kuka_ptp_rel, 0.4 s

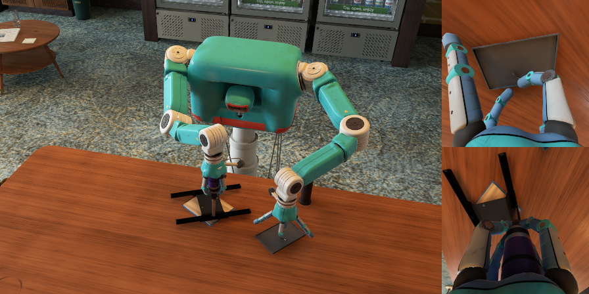R joints 69 -3 -26 63 36 -115 80, 512 11 149, 1 2 -100, 87 -50 0, 24, tips 0 -16 122, 18 0 122, 0 21 122, -18 0 122. L joints 72 48 -78 79 -95 76 -138, 535 257 44, 0 0 -100, -100 6 0, 15, tips 0 14 111, 94 0 110, 0 -14 111, -95 0 110. Torso joints 407. Base. Camera 1626 329 1156, -79 -21 -58, -26 96 1

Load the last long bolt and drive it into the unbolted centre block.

R: GRIP(8.5)
L: GRIP(14.4)
